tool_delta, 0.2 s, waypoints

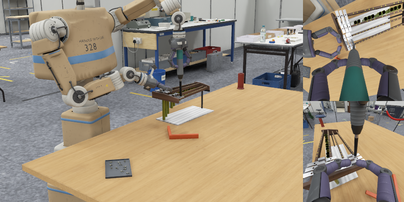R 80 460 1834, 85 41 33, 37 0 -93, 10, tips 0 -13 130, 0 13 131. L 129 359 1847, 2 100 -2, 86 -1 51, 24, tips 0 21 130, 0 -19 130. Base. Camera 640, -1 27 96, 100 3 0

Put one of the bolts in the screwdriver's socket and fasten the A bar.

R500500500500500500501t500500500i500500500 L500500503500500500485t500487492i500521489 B500500500
